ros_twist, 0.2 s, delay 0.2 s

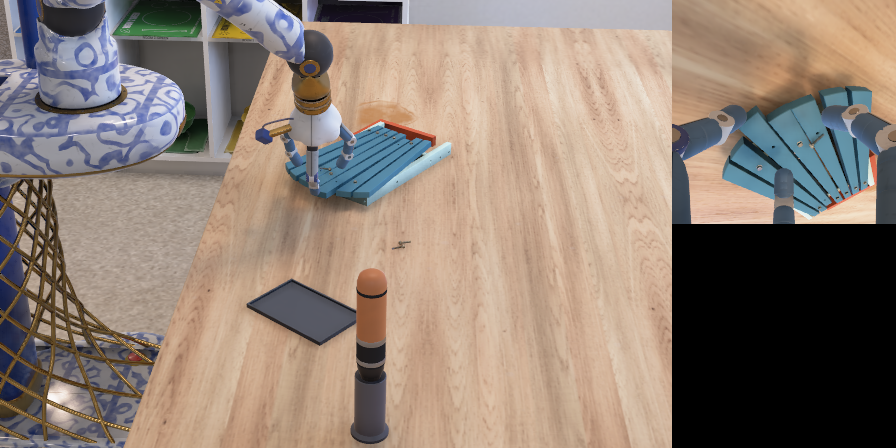R 482 -81 64, 2 32 -95, 4 95 33, 69, tips 0 -43 147, 37 22 146, -37 21 147. Base. Camera 632 -1795 903, -6 87 -48, 100 7 0

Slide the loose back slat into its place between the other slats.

twist: {linear: {x: 0.005, y: 0.003, z: -0.023}, angular: {x: 0.00, y: 0.00, z: 0.00}}
gripper: {position: 0.070}
thumb: {thumb_x: 0.000, thumb_y: 0.000, thumb_z: 0.000}
index: {index_x: 0.000, index_y: 0.000, index_z: 0.000}
middle: {middle_x: 0.000, middle_y: 0.000, middle_z: 0.000}
cmd_vel: {linear: {x: 0.000, y: 0.000}, angular: {z: 0.00}}
